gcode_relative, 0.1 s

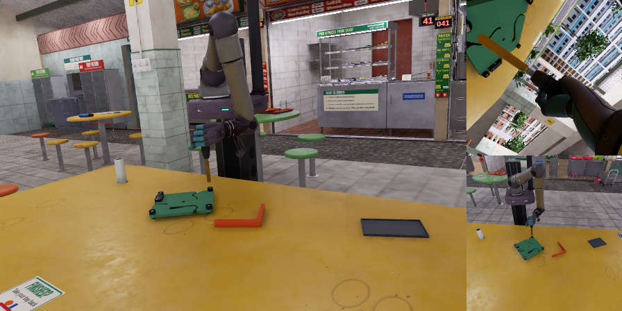R 409 53 200, 28 -96 -6, 96 28 -4, 0, tips 35 64 102, 20 39 67, 5 38 66, -10 35 60, -23 35 56. Base. Camera 1481 742 421, -88 -42 -22, -41 91 -8

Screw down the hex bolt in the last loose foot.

G91 G1 X0.0 Y0.0 Z0.0 A0.1 B-0.1 C0.1 S0.0
